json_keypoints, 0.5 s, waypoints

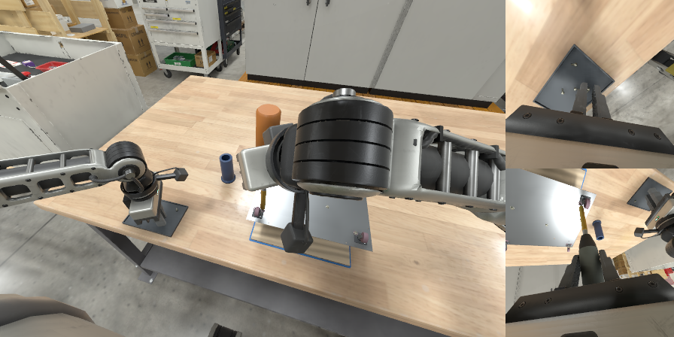R 361 67 257, 57 36 -74, -53 85 0, 34. L 323 329 29, 0 1 -100, -88 -48 0, 11. Base. Head 16 46. Camera 118 22 507, 67 19 -72, 27 -96 0
{"right": {"points": [292.2, 24.0, 345.2, 375.1, 44.3, 256.6, 346.2, 90.2, 256.7]}, "left": {"points": [323.0, 328.0, 148.9, 309.4, 321.4, 28.8, 336.6, 336.2, 28.9]}, "base": [0.0, 0.0, 0.000], "head": [0.273, 0.801]}

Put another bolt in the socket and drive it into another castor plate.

{"right": {"points": [294.9, 22.9, 342.3, 368.7, 57.8, 253.8, 358.1, 74.7, 253.9]}, "left": {"points": [322.6, 327.8, 148.8, 309.1, 321.2, 28.8, 336.3, 336.0, 28.9]}, "base": [0.1, 0.1, 0.000], "head": [0.275, 0.801]}
